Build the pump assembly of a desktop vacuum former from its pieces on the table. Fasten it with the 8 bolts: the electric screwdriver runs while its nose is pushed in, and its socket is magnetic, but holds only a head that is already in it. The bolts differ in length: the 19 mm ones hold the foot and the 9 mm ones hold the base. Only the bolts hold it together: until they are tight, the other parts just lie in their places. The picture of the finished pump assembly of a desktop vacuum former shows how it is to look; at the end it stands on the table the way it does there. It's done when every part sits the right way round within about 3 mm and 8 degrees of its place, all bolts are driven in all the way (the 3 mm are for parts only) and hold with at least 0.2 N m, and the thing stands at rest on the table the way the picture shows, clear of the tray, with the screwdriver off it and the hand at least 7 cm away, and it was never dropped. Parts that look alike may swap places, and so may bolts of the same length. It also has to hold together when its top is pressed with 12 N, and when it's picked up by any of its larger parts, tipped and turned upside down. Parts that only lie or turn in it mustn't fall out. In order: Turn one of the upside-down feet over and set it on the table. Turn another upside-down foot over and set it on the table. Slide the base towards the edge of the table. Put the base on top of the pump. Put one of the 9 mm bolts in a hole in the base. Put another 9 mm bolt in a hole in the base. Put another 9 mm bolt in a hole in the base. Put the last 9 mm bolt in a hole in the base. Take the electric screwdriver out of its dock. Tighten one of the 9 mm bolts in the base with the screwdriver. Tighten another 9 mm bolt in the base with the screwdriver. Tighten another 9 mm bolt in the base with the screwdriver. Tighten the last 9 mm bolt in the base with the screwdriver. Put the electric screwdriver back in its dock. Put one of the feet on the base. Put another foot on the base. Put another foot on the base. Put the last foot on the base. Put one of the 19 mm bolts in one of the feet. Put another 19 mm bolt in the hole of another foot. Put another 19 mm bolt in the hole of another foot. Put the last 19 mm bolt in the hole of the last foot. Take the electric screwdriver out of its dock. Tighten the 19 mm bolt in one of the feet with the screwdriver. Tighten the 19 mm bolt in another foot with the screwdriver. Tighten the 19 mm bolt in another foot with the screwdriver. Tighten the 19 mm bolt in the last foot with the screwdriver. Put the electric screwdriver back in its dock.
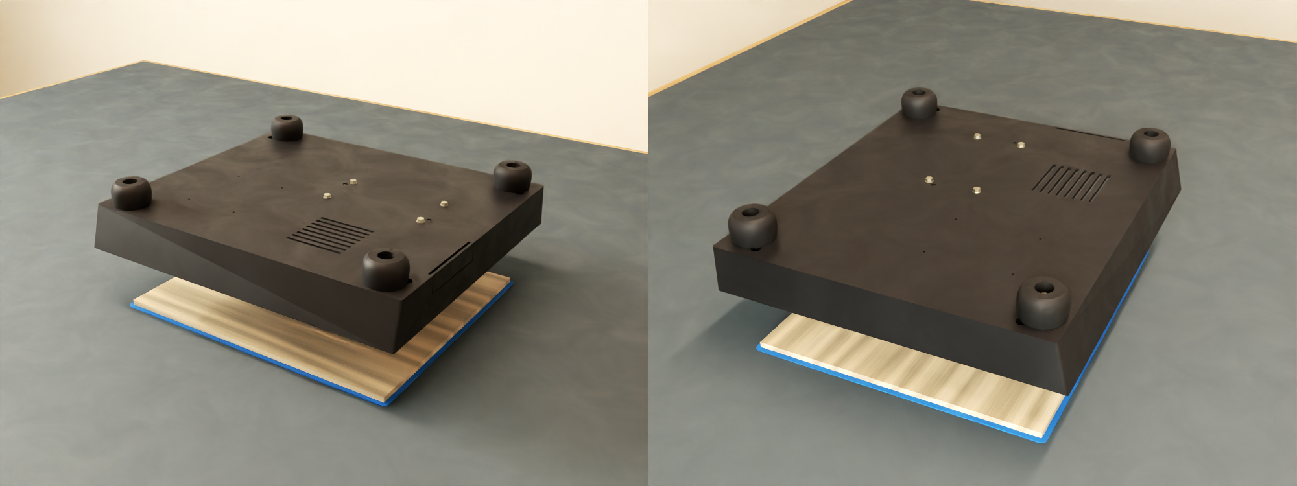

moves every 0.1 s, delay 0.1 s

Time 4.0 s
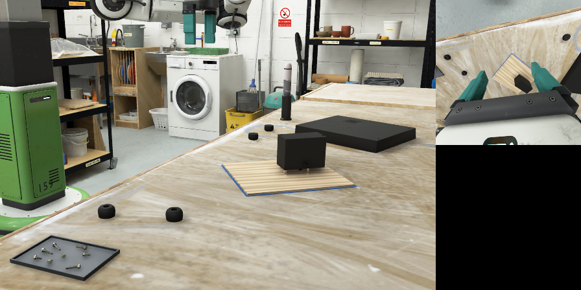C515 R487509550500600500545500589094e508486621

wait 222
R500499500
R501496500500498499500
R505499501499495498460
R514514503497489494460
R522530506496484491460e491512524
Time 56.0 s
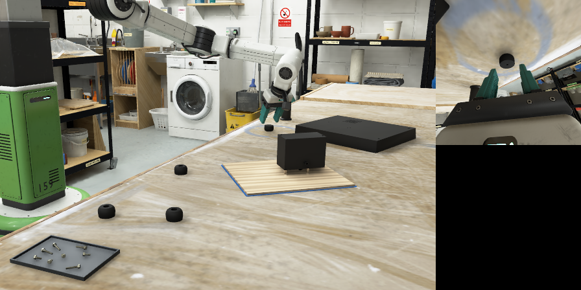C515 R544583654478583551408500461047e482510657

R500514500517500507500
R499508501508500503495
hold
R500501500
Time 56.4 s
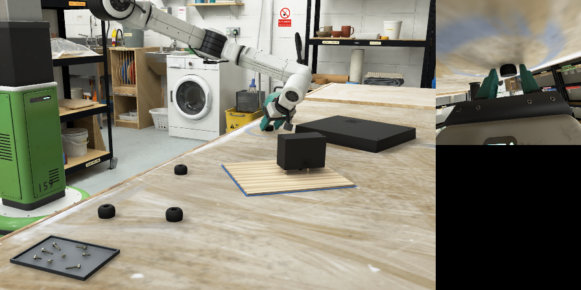C515 R544588654471568567408500461045e492512643

R500500500500500500495
R500500500500500500495
R500500500500500500495
R500500500500500500495
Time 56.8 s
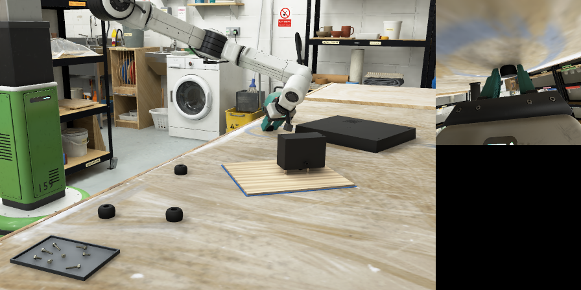C515 R544588654471568567408500461035e492512643

R500499500500500500495
hold
R500499500500500500495
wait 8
R499498500497500498500
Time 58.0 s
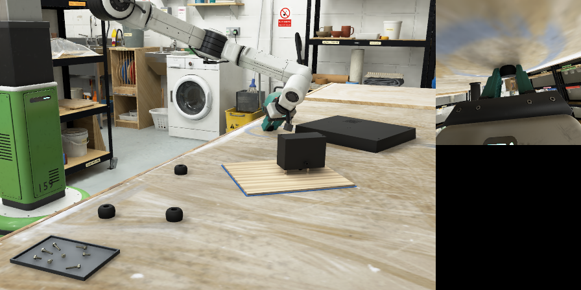C515 R544588654471568567408500461034e492512643

R499496500493500497500
R500496501486500494500
R500497499479500491500
R499498500474500489500e466501538
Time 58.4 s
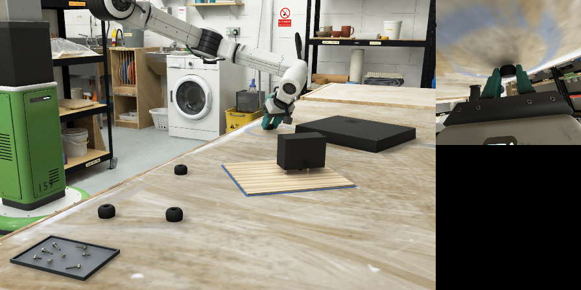C515 R544587654476579557408500461034e488512649

R499498500470500488500
R500498500468500487500
R500498500468500487500
R500499499469500486500
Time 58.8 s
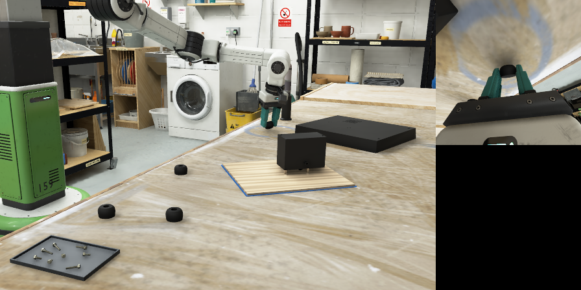C515 R544586654494599513408500461034e468516665

R500500500469500486500
R501501500468500486500e467526503
R501501499468500487500
R500500499469500487500
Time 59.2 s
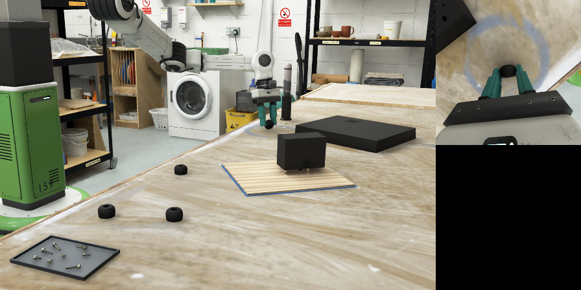C515 R544586653514594468408500461034e454527667

R500501499471500487500
R500501499475499489500
R500501499481499492500
R500502499488500495500
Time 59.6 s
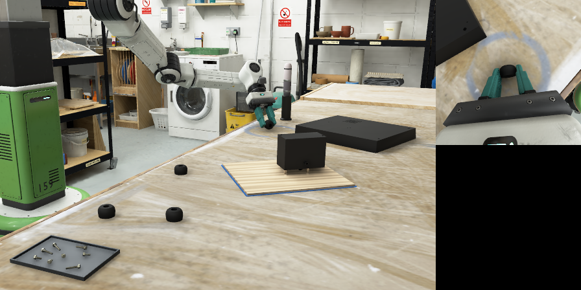C515 R544586653527575439408500460034e451535663

R501503499494501498514
R500502499498500499510
hold
R500500500500500500500
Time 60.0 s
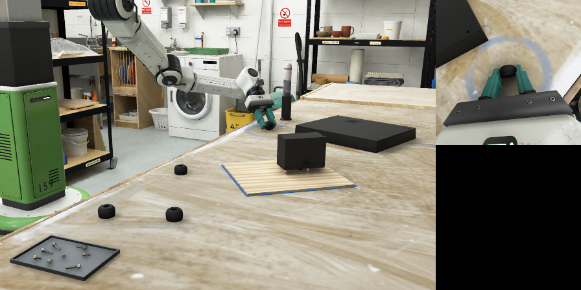C515 R545587653530568433408501460034e452537661

hold
R500499500
hold
hold
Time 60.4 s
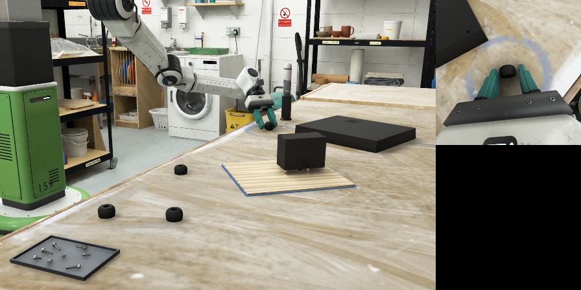C515 R545587653529568433408500461044e452536661

hold
hold
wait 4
R500500500501500501500
R501498499506500503500
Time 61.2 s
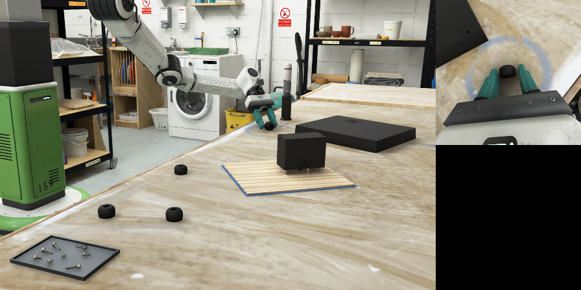C515 R545587653529569433408500461044e452536661

R502497497512500505500
R502496497520500508500
R502497497527500511500e506478514
R502498499530500512500
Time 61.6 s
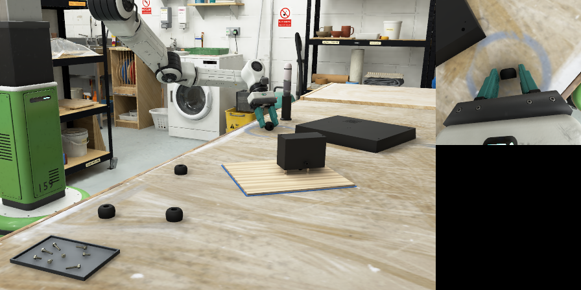C515 R545586652522584450408500461044e452534663

R500500500530500513500
R499501501530500513500
R499501501530500513500
R499501501530500513500e536473492
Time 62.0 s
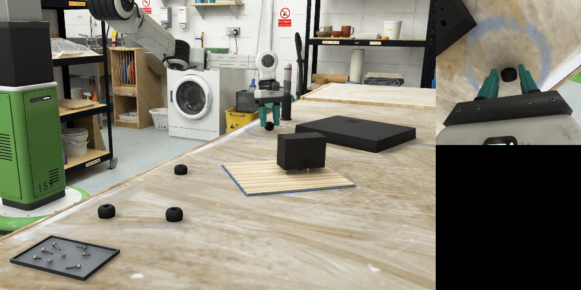C515 R546586652504599491408500461044e459523667

R500501500530500513500
R500501501530500513500
R499501501529500513500
R499500501528500512500
